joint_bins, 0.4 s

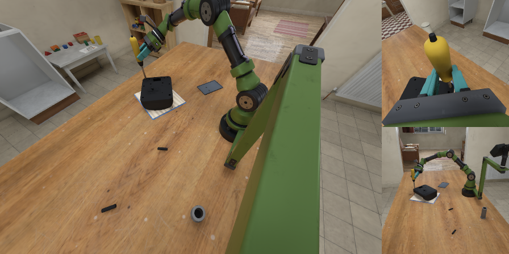R joints 16 41 -9 73 45 82 51, 590 -33 217, 48 69 -54, 82 -57 0, 33. Camera 16 436 537, 29 -51 -81, -87 -49 0

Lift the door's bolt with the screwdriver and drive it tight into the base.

128 129 128 128 129 127 128 4
